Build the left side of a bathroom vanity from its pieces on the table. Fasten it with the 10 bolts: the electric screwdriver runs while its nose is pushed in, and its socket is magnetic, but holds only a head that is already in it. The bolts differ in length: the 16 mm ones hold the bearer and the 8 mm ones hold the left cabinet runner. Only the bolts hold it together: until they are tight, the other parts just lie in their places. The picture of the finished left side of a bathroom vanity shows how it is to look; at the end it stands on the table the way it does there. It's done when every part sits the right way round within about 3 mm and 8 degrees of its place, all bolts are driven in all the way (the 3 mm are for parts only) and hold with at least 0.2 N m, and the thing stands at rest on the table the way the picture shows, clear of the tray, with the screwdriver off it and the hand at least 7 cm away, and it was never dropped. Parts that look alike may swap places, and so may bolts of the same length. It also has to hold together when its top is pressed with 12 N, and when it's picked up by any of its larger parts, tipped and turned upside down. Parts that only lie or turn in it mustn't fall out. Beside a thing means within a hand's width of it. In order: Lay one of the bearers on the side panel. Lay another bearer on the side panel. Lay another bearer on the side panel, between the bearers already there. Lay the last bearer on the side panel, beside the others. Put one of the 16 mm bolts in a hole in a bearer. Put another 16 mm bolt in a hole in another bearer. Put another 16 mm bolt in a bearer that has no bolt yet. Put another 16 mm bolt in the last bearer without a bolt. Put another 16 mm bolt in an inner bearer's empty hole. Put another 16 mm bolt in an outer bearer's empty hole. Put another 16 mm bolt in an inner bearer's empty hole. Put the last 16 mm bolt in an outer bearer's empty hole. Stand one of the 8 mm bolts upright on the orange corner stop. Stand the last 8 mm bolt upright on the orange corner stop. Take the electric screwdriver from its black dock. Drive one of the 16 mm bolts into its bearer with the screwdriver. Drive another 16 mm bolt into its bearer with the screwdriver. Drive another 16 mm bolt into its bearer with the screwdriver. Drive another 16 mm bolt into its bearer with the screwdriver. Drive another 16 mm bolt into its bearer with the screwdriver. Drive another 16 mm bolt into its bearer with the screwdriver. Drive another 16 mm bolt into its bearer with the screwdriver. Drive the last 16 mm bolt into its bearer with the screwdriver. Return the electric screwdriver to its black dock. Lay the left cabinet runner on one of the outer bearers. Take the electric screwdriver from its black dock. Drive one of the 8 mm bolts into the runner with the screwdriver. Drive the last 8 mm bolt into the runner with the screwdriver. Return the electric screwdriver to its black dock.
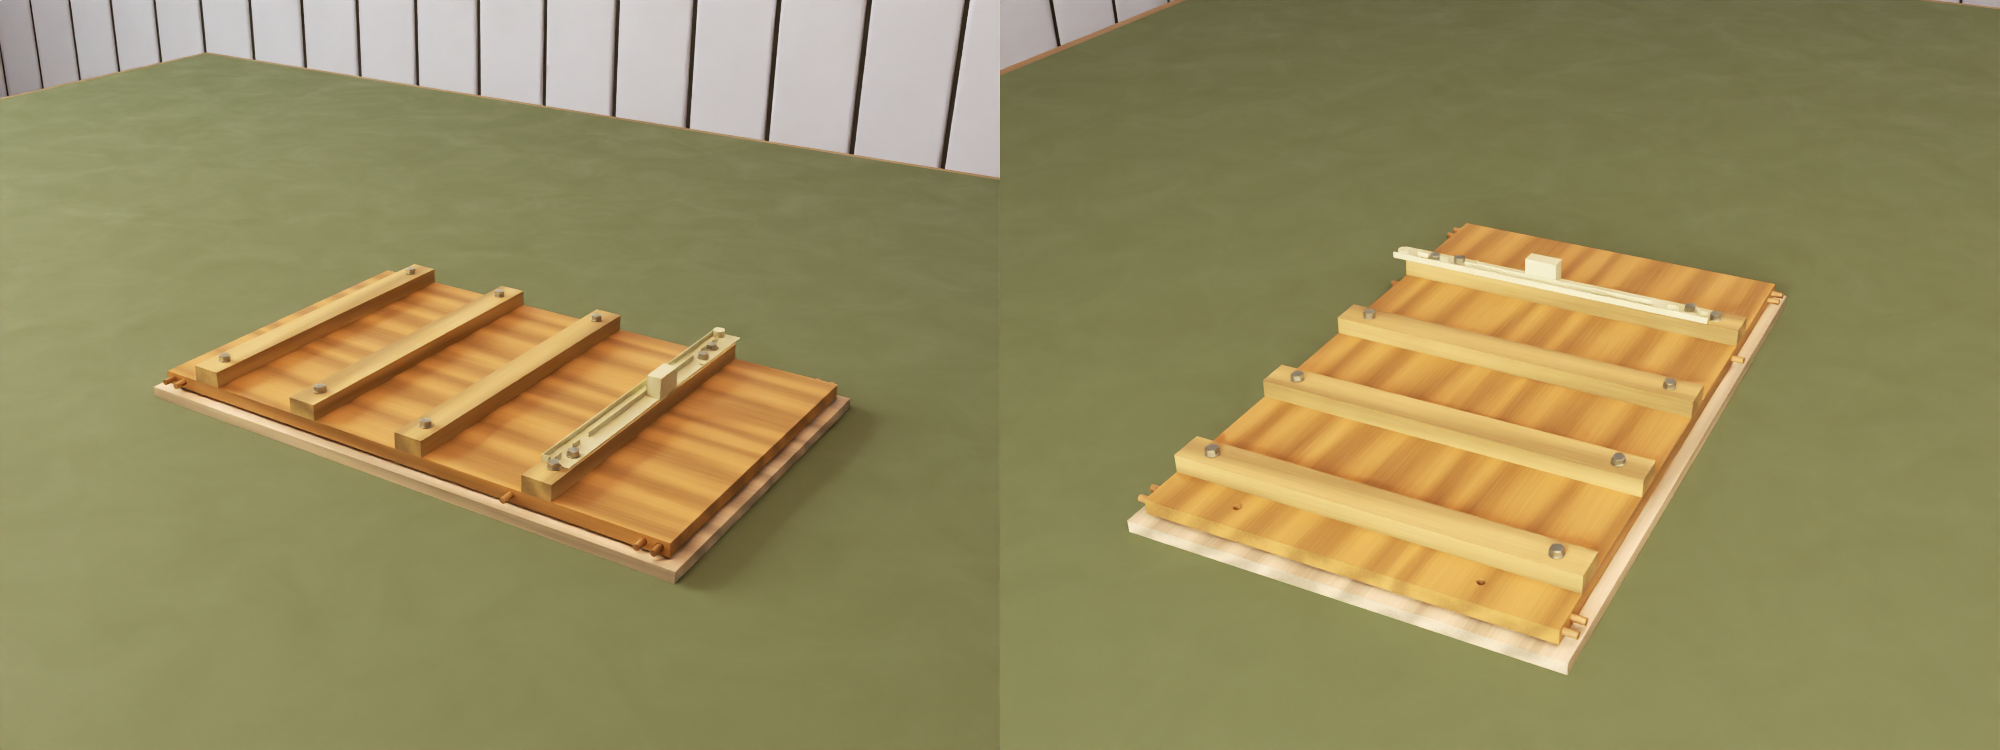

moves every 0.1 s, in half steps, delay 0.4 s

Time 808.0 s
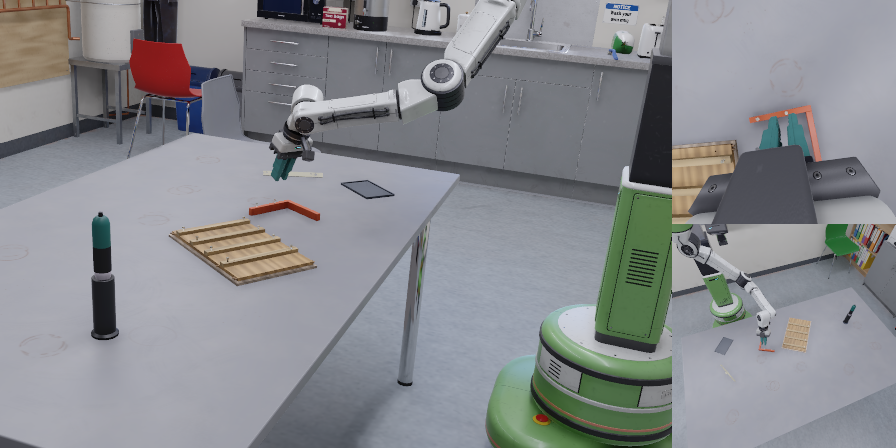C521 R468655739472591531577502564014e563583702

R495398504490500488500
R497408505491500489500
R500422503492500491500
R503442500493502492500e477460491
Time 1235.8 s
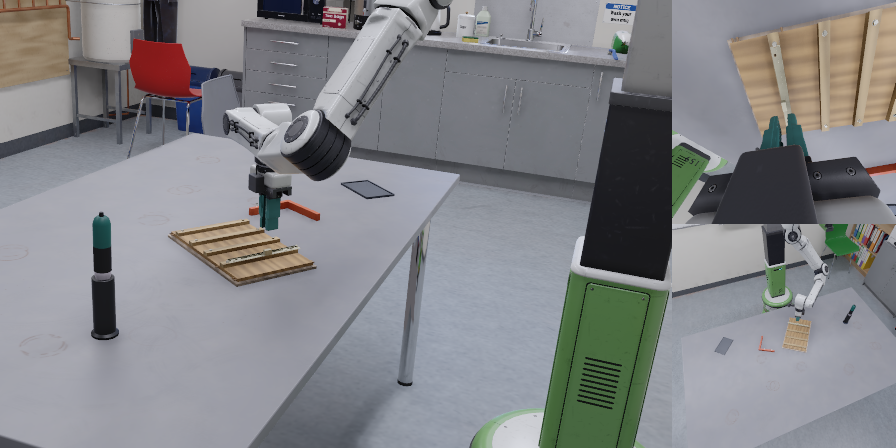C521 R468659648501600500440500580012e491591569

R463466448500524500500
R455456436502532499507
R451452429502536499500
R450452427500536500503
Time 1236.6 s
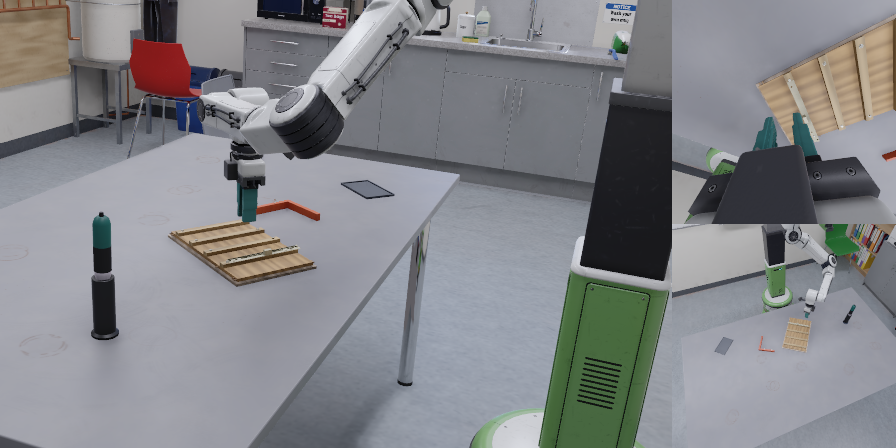C521 R455647629501600501469500595029e486575553

R447456427500536500500
R448454426500536500503
R450454424500538500500e503442470
R448456426500538500504
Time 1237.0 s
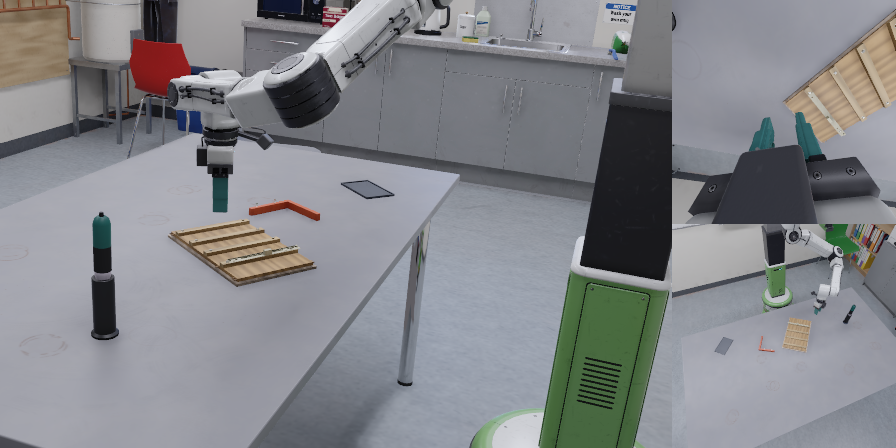C521 R443637613501600500496500600036e485561544

R447458424500538500500
R448458426501538502506
R446460425500538503500e501458486
R446464423498538501504
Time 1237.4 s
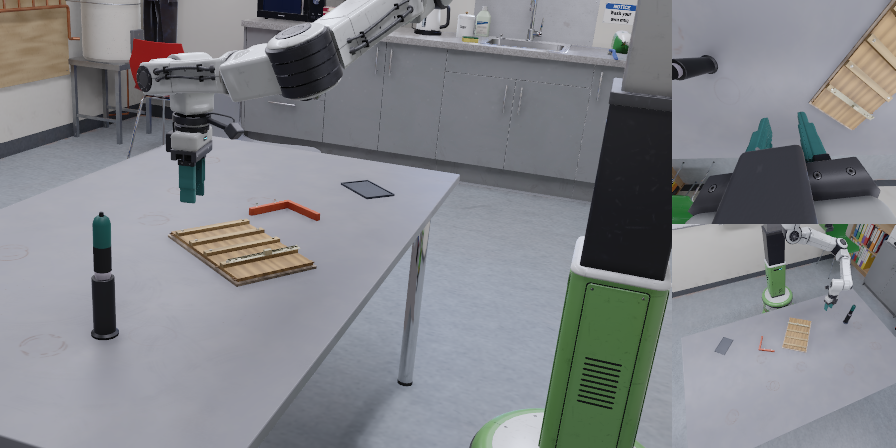C521 R430626595501600500527499596043e485550538

R446466423500540500500
R447466424500540500503
R448468426498538501500
R448474426498536501500e485478505
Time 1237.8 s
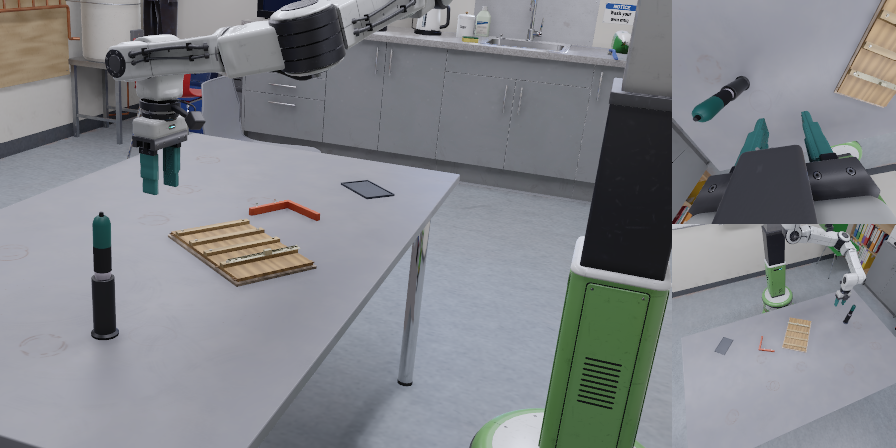C521 R418618579500600500553500585053e486541535

R456490437500532500500
R469506455500524500500
R482516476498514501500
R489516491
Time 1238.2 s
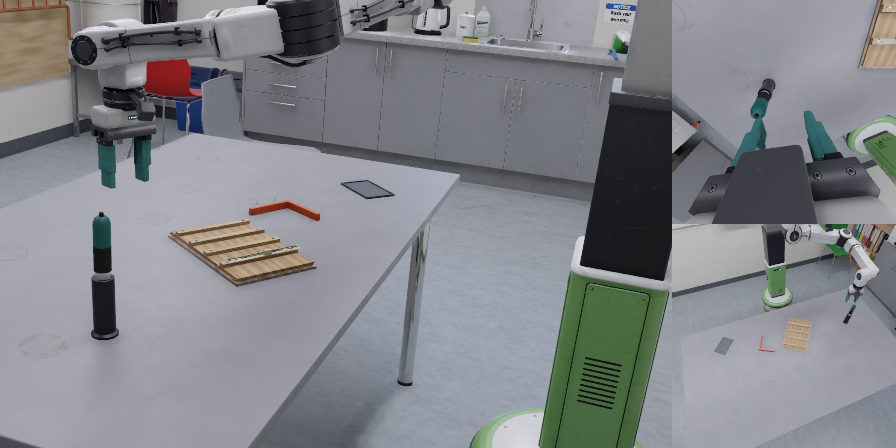C521 R408612565500600500572500569056e484537535

R496512498
hold
hold
R501498502
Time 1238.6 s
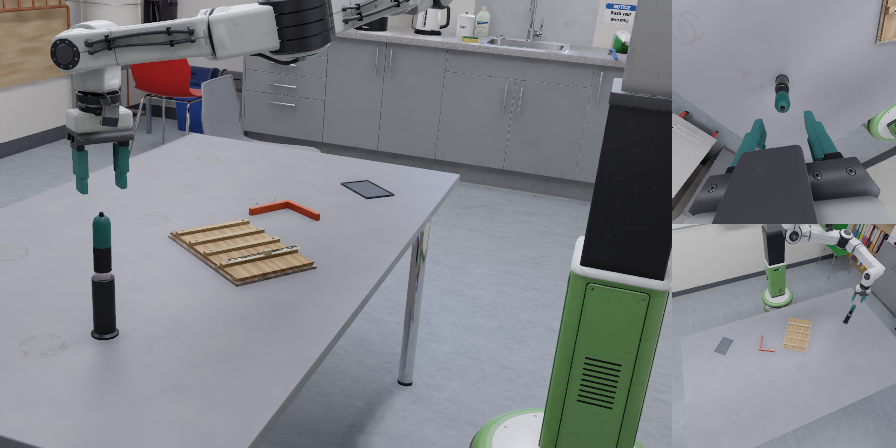C521 R403614558500600500580500560056e481538537

hold
hold
hold
hold
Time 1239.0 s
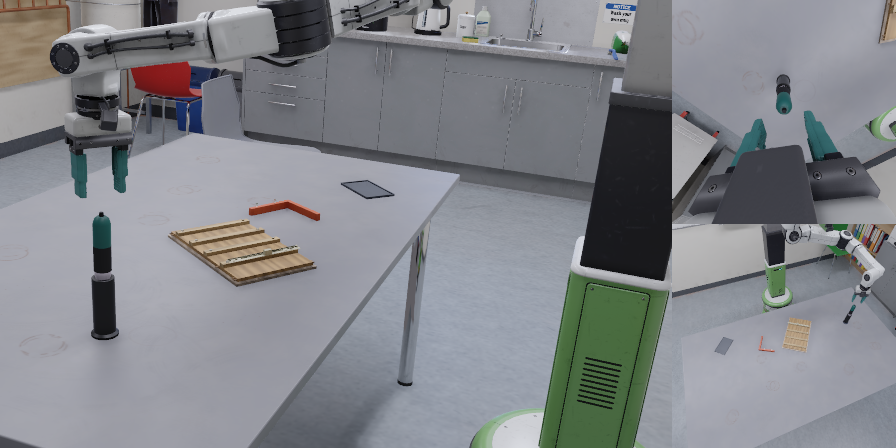C521 R403615558500600500580500561056e481539537

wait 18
R500502500
R500512500
R500526500
R500546500
R500562500e493530514
R501568502
R501568502
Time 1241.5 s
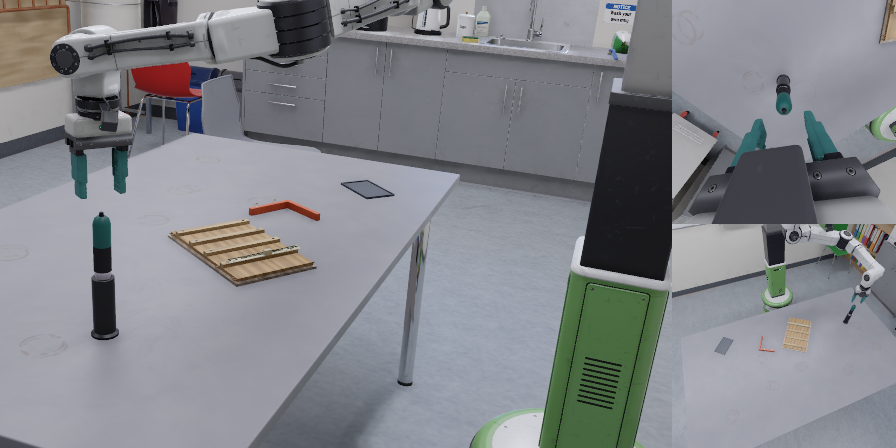C521 R403617558500600500580500561056e481540538

R502560499
R500550500
R498534501
R498520501500502500500
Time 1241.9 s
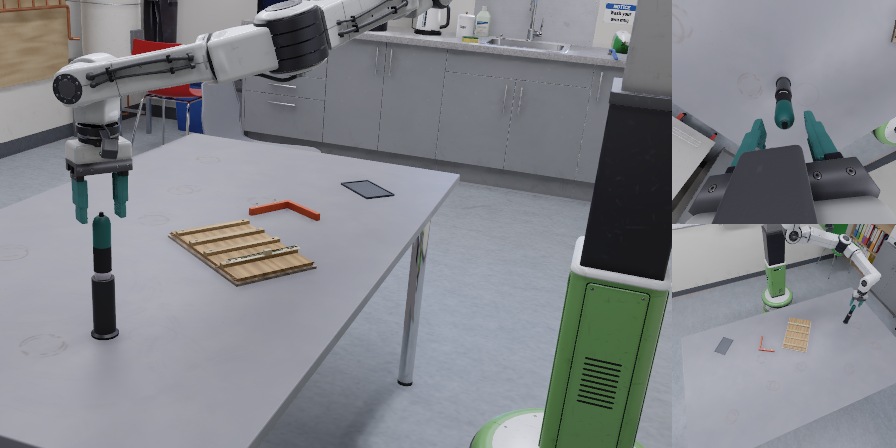C521 R403630559500600500580500561056e480548541

R500508500
hold
hold
R500500500500500500460
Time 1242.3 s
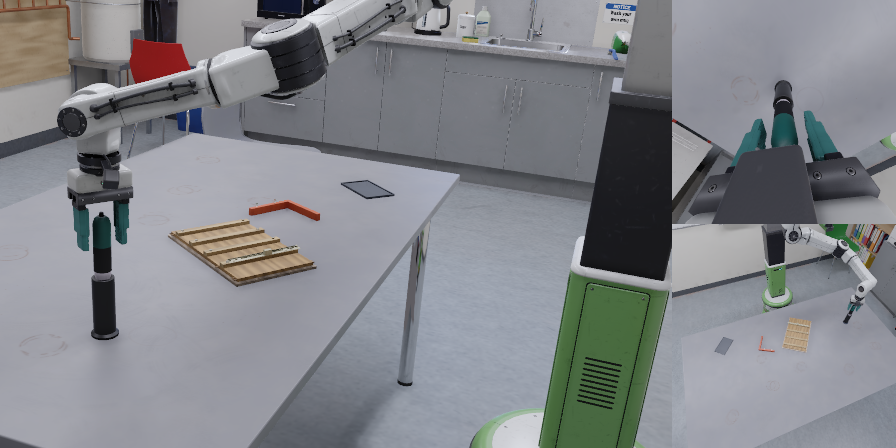C521 R403640559500600500580500560056e479552544

R500500500500500500460
R500500500500500500460
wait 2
R500498500500500500460
R500498500500500500461
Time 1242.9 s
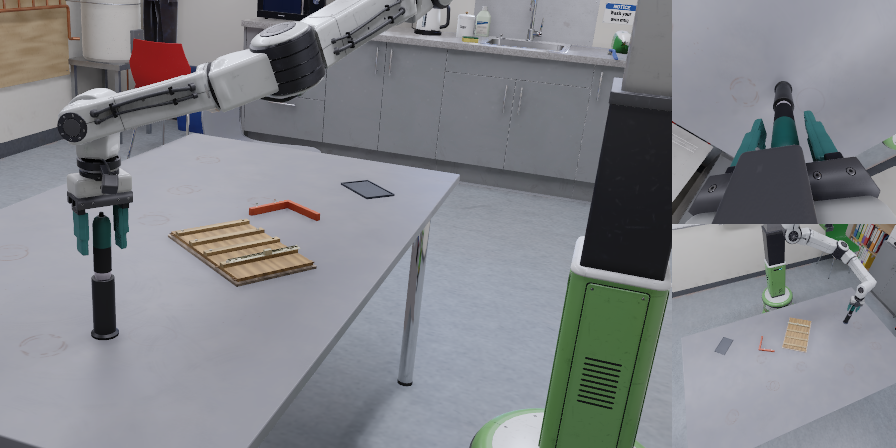C521 R403640559500600500580500560056e479553544

hold
hold
hold
hold
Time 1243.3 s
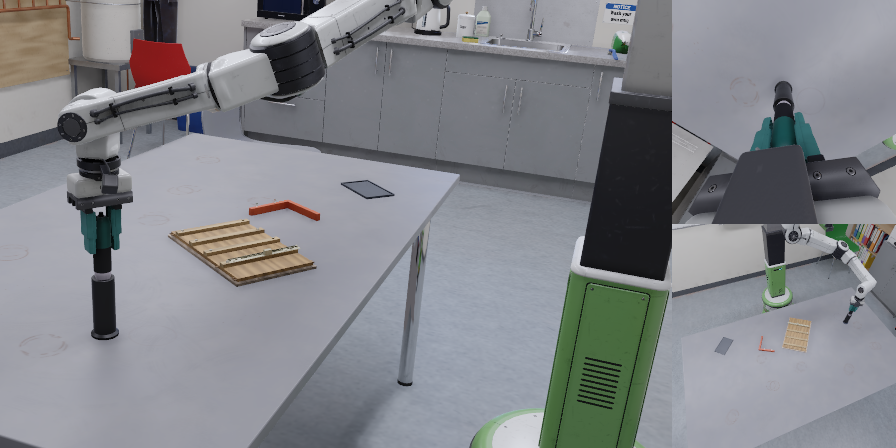C521 R403640558500600500580500560030e479553544

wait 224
R500492500
R500484500
R500466503e502476487
R501446502
R501424502
R498410504
R498400501e504444480
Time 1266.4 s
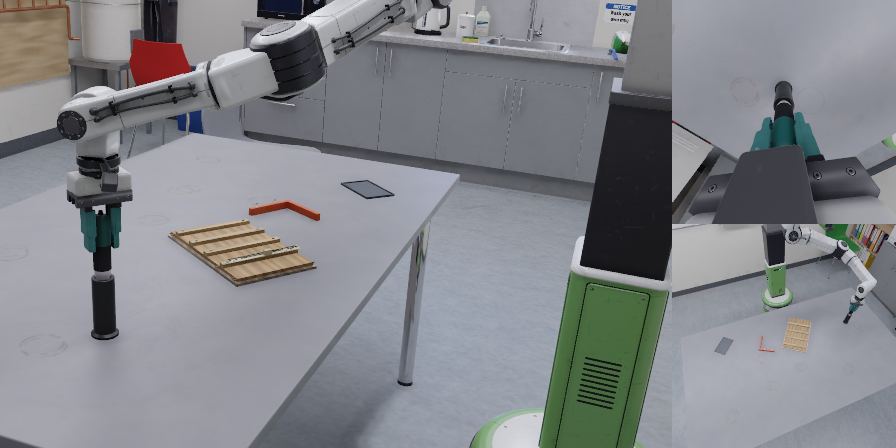C521 R403638559500600500580500560030e479551543

R502394499
R507402515
R516422539502502499500e509478489
R522454565500504500500
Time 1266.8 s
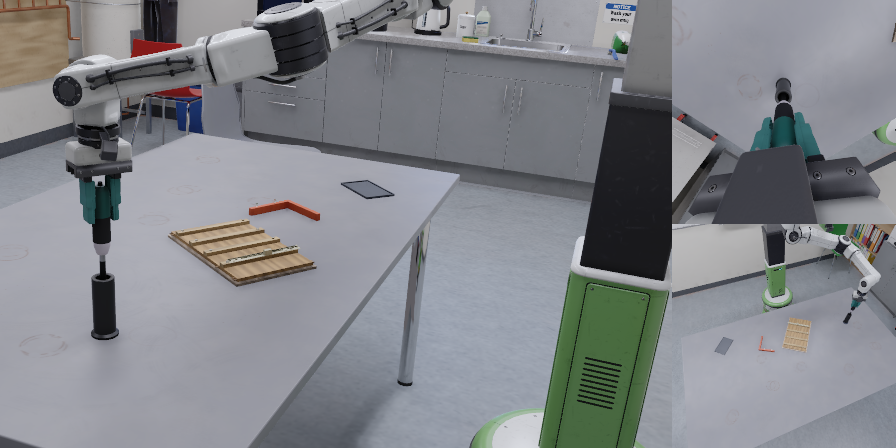C521 R403622559500600500580500560030e480541539

R526484588500506500500
R530500601500508500500
R530504601502506499500e482506516
R531504600502506499500
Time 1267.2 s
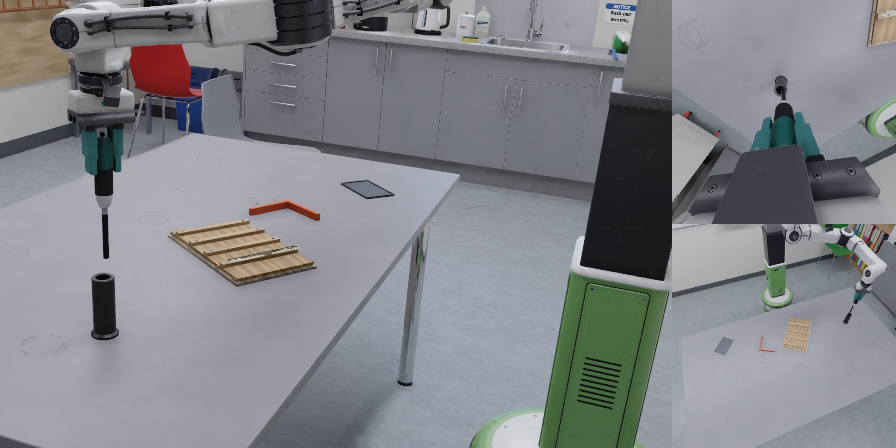C521 R405604564500600500581500559030e482535536

R531504603500508500500
R531504603500508500500e467506526
R530500598500506500500
R527498595502506499500
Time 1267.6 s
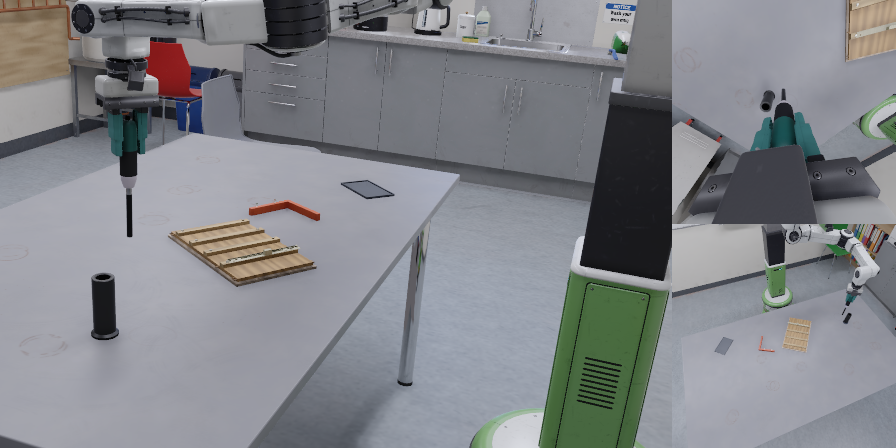C521 R411603585500600500583500555030e478536539

R527500595502506499500e462506541
R526504597500506500500
R528506600500508500500
R530508601500508500500e455512558
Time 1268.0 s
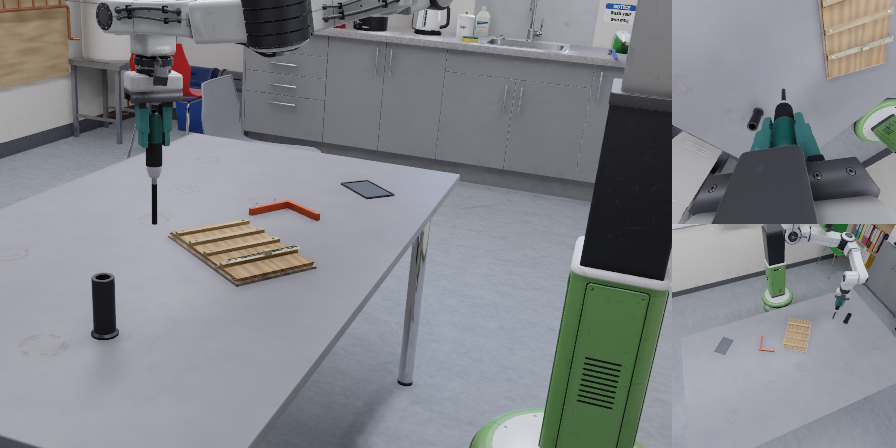C521 R418605607500600500586500551030e471538546

R528508603500506500500
R528510603500506500500
R530510601500506500500e458512574
R530510601501508502500
